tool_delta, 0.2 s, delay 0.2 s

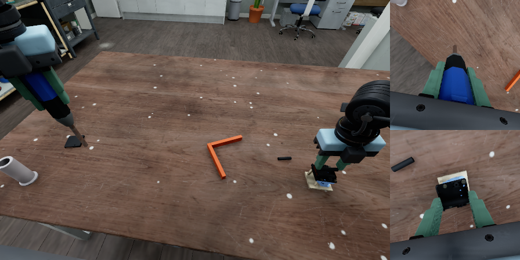R 365 415 247, 16 99 -2, 98 -16 -13, 42. L -284 218 276, 0 100 0, 88 0 47, 33. Base. Head 8 48. Camera 1265, 0 74 67, 100 0 0

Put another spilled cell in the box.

R502499509500500501490 L500500499500500500467 B500500500
